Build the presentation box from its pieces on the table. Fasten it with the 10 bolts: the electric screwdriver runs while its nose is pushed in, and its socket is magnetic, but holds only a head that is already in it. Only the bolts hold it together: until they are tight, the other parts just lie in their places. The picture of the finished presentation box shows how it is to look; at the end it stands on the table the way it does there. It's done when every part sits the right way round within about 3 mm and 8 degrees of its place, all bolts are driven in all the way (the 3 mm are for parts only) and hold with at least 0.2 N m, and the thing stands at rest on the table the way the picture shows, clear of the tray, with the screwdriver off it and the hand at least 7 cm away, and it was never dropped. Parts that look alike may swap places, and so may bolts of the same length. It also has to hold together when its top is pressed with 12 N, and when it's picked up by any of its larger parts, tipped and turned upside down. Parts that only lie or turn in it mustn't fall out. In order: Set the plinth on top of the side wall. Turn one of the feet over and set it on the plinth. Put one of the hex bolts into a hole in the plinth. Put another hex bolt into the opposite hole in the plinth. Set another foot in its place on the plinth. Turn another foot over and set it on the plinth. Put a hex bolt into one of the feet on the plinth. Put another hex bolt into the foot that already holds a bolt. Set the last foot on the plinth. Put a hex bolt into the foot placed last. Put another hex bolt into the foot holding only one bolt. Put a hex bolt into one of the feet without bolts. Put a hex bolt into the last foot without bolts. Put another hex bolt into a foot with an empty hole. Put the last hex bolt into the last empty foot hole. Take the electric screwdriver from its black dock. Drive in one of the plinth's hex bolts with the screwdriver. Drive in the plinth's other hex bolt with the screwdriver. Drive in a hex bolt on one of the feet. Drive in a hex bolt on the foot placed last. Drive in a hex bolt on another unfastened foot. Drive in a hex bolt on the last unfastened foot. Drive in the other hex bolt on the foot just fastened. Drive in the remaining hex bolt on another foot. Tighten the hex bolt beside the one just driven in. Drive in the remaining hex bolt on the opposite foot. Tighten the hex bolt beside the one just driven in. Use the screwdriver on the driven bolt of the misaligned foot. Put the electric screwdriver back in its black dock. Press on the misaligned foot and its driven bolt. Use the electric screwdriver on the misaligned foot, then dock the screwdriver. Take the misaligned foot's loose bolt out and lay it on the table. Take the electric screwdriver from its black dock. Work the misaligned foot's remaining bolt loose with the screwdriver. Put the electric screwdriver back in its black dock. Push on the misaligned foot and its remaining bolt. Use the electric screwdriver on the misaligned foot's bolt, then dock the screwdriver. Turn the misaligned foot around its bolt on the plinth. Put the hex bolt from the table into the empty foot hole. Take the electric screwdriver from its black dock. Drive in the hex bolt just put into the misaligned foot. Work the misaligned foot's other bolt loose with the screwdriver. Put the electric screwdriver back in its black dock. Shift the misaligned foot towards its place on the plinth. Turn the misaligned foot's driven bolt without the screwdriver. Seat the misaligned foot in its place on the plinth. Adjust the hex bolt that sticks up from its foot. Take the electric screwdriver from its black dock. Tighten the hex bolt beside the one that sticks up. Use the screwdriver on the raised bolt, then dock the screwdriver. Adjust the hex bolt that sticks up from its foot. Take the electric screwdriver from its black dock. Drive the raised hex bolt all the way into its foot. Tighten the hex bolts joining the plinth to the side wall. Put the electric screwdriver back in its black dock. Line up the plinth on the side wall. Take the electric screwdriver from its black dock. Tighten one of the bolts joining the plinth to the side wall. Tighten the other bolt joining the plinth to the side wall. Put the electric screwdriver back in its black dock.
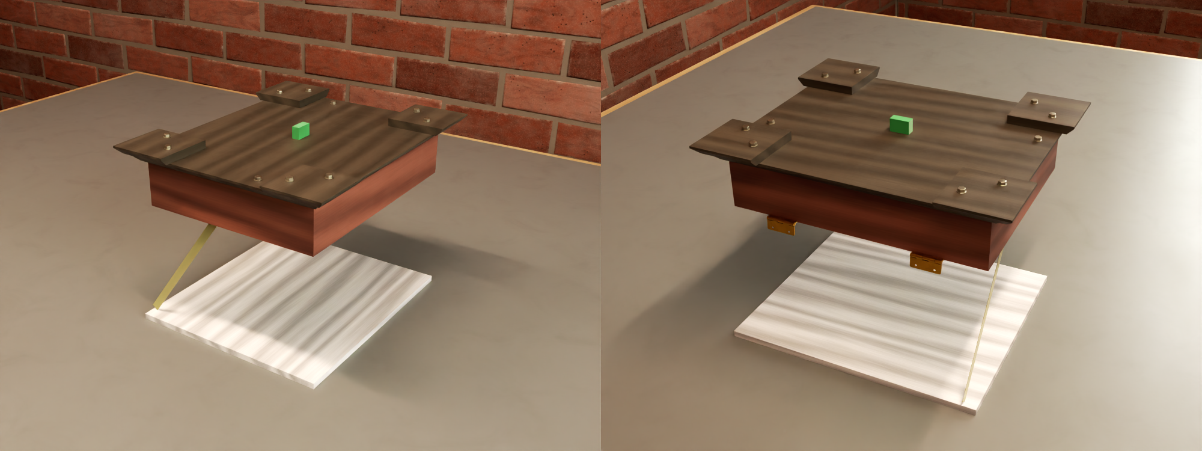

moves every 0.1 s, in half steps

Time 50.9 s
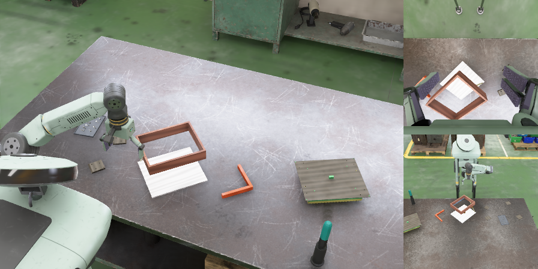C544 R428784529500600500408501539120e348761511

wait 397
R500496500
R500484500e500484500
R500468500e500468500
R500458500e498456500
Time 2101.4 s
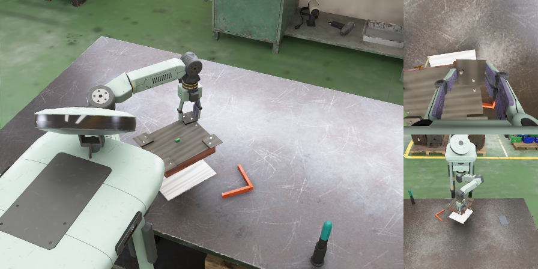C544 R481806603493600497589507545058e408752558

hold
hold
hold
hold
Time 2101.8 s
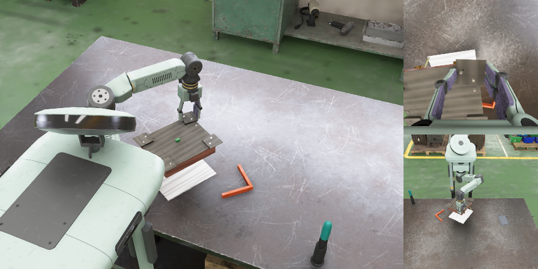C544 R481806603493600497589507545058e408752558

hold
hold
hold
hold
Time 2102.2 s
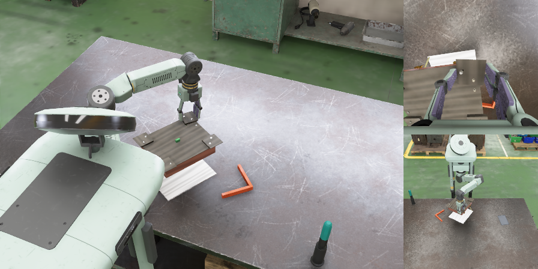C544 R481806603493600497589507545058e408752558

hold
hold
hold
hold
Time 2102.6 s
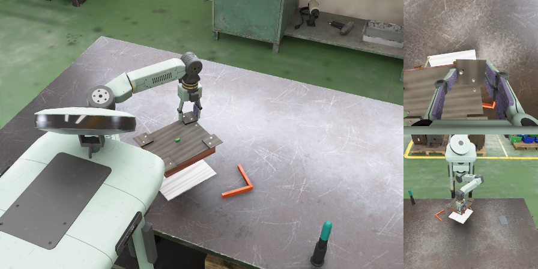C544 R481806603493600497589507545058e408752558

hold
hold
hold
hold
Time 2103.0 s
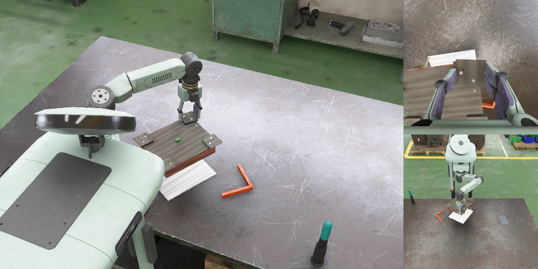C544 R481806603493600497589507545058e408752558

hold
hold
hold
hold
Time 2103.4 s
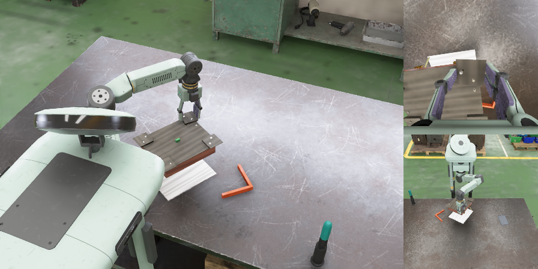C544 R481806603493600497589507545058e408752558

hold
hold
hold
hold
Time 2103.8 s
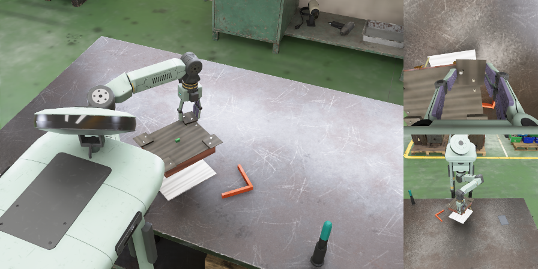C544 R481806603493600497589507545058e408752558

hold
hold
hold
hold
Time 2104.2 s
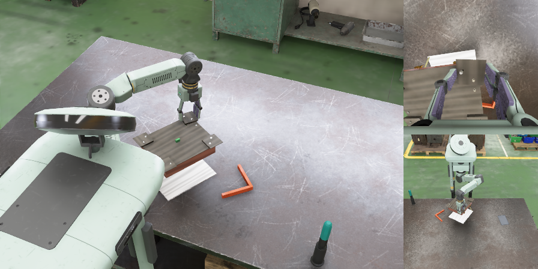C544 R481806603493600497589507545058e408752558

hold
hold
hold
hold
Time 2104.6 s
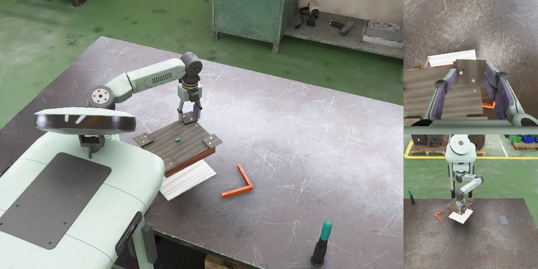C544 R481806603493600497589507545058e408752558

R500500500500502500500
R500500500500506500500
hold
hold
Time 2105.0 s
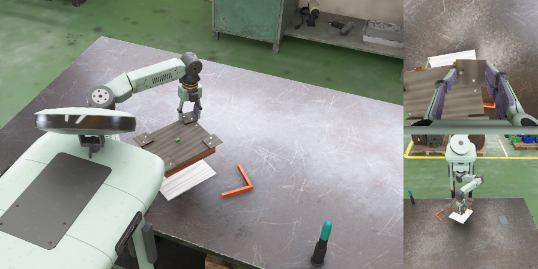C544 R481806603493600497590507543058e408752558

hold
hold
hold
hold
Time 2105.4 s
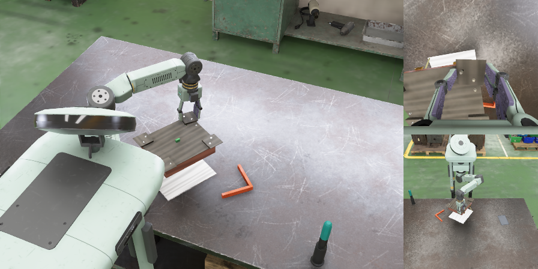C544 R481806603493600497590507543058e408752558

R500500500500500500515
R500500500500500500509
hold
hold
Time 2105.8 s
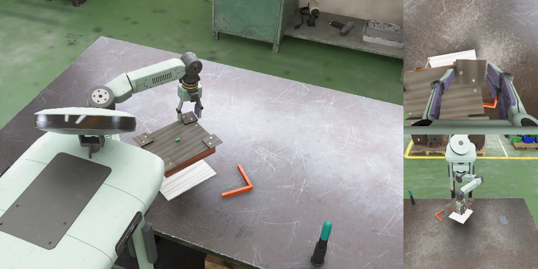C544 R481806603493600497590507543067e408752558

hold
hold
hold
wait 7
R500498500
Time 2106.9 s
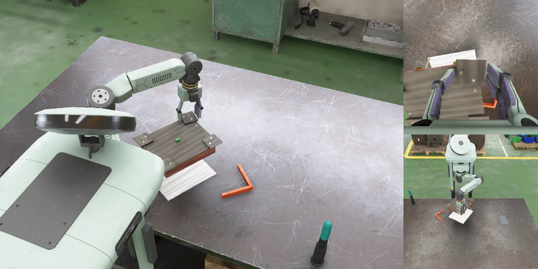C544 R481806603493600497590507543067e408752558

R500492500
R500486500500504500500
R502480500500510500500
R502480498500520498460
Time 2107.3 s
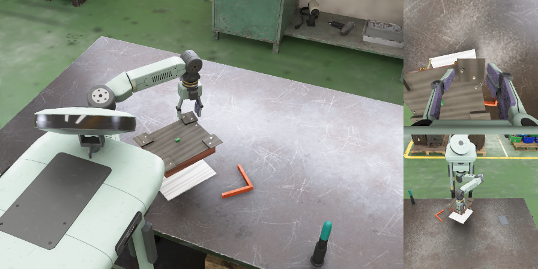C544 R481803603493600498592507539067e408752558

R502484498500540498460
R501492496498558498460
R503496493498570498460
R503500493497574496463
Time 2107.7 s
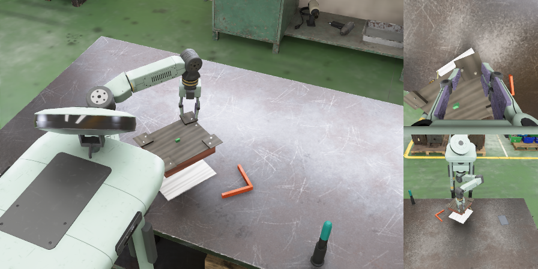C544 R482801602494600499600506498040e407753558

R501500494499576496500
R501502494500576498500
R503500493500576498500
R503500493500576500500
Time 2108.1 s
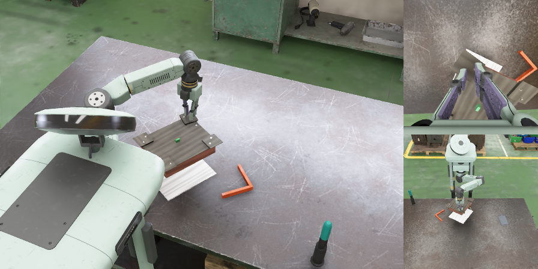C544 R482801600497600501584503446016e405756559

R503500493500576500500
R503500493500572500500
R501502496500562500500
R502500498500546500500
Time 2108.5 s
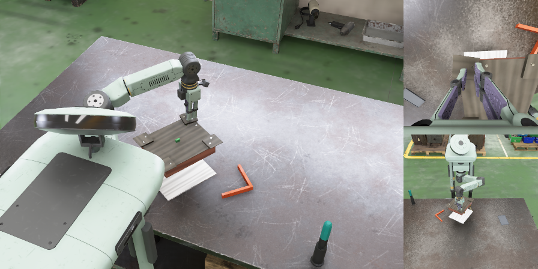C544 R483801599498600503553504416016e404759560

R502500498500528500500
R502500498500512500500
hold
hold
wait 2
